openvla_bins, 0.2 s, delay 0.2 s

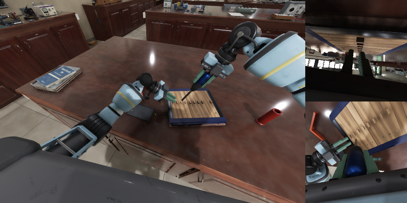R 222 -90 482, -36 58 73, 87 50 4, 35. L 124 -14 602, 80 45 39, 16 -80 58, 14. Base. Head 12 50. Camera 522, 0 -65 -76

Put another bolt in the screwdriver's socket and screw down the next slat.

132 143 124 124 148 111 58 116 132 126 183 153 173 24 128 128 128 128 128
